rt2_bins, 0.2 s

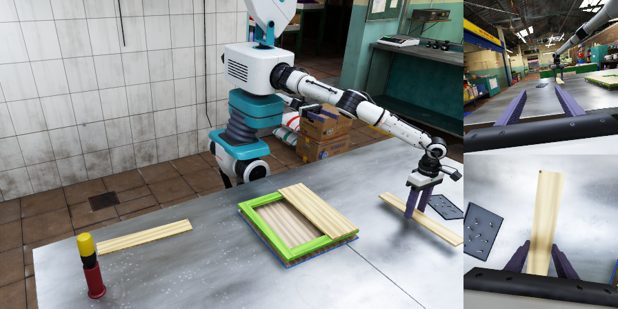R 211 -790 798, 0 0 -100, -100 6 0, 56. L 389 -166 903, 0 -100 5, -100 0 1, 76. Base. Camera -873 -1298 1555, 46 75 -47, 86 -51 2

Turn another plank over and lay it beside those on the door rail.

0 135 148 141 128 128 128 162 128 128 128 128 128 128 104 128 128 128
